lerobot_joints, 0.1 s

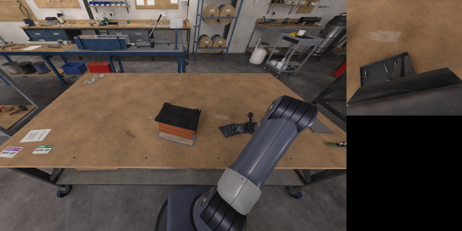R joints 43 57 82 80 31 55, 580 -326 25, 72 3 -69, 18 -97 14, 6. Torso joints 430. Base. Head 0 45. Camera 22 152 698, 70 0 -71, 0 -100 0
{"j1.pos": 42.9, "j2.pos": 56.5, "j3.pos": 81.7, "j4.pos": 80.2, "j5.pos": 31.2, "j6.pos": 55.0, "grip.pos": 5, "t1.pos": 430.0, "forward.pos": 0.0, "left.pos": 0.0, "turn_left.pos": 0.0, "pan.pos": 0.0, "tilt.pos": 45.4}

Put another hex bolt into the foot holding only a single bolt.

{"j1.pos": 42.6, "j2.pos": 54.8, "j3.pos": 81.5, "j4.pos": 77.9, "j5.pos": 32.7, "j6.pos": 54.3, "grip.pos": 0, "t1.pos": 430.0, "forward.pos": 0.0, "left.pos": 0.0, "turn_left.pos": 0.0, "pan.pos": 0.0, "tilt.pos": 45.4}
